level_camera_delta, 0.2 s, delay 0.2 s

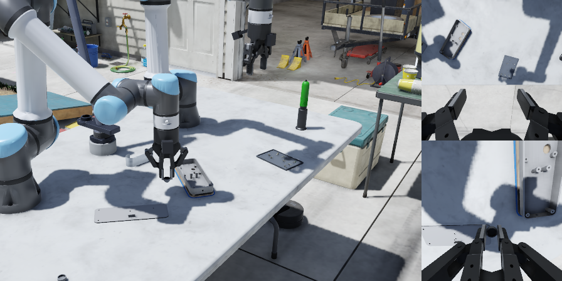R -118 662 1288, 0 100 -1, 99 0 15, 19. L 161 398 1528, 0 100 0, 56 0 83, 85. Camera 758, 1 40 92, 100 -2 0

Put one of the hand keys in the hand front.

R518500535501465500481 L500500500
